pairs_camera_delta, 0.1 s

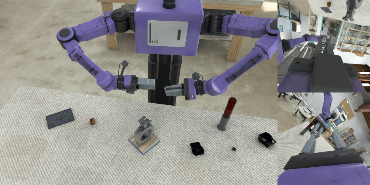R 61 -36 989, 99 7 -10, -8 -25 -97, 58. L 137 -7 1019, -95 10 28, -13 71 -69, 17. Camera 1008, -3 -70 -72

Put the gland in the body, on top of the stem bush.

R: position x=+0 y=+0 z=+0 | L: position x=-10 y=-13 z=-19 rotation rx=+16.3 ry=-6.3 rz=+1.4 grip=-17
